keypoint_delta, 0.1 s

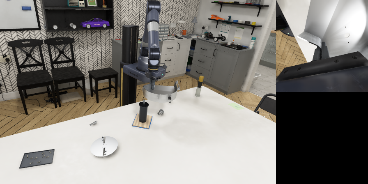R 124 547 1127, 3 100 -3, 58 -4 -81, 3. Base. Camera 776, 2 46 89, 100 -5 0

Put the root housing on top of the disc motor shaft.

R455496498505501493497501498 B500500500
